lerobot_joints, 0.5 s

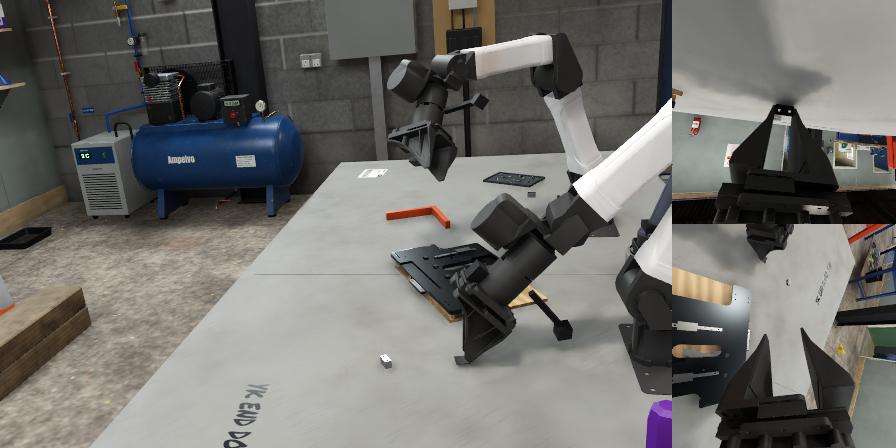R joints 33 22 71 48 58 78, 390 71 239, 14 74 -66, 48 53 70, 42. L joints -3 -27 159 2 96 2, 324 330 17, 70 14 -70, -15 99 4, 23. Camera 276 1222 540, 25 -91 -32, -97 -23 -10
{"right_j1.pos": 33.5, "right_j2.pos": 21.9, "right_j3.pos": 71.2, "right_j4.pos": 48.4, "right_j5.pos": 57.7, "right_j6.pos": 78.0, "right_grip.pos": 57, "left_j1.pos": -3.3, "left_j2.pos": -26.7, "left_j3.pos": 159.2, "left_j4.pos": 2.0, "left_j5.pos": 95.6, "left_j6.pos": 2.3, "left_grip.pos": 30}

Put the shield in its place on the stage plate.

{"right_j1.pos": 37.4, "right_j2.pos": 26.8, "right_j3.pos": 71.2, "right_j4.pos": 41.7, "right_j5.pos": 59.6, "right_j6.pos": 81.0, "right_grip.pos": 57, "left_j1.pos": 1.9, "left_j2.pos": -31.7, "left_j3.pos": 154.4, "left_j4.pos": 4.5, "left_j5.pos": 92.9, "left_j6.pos": -5.6, "left_grip.pos": 25}
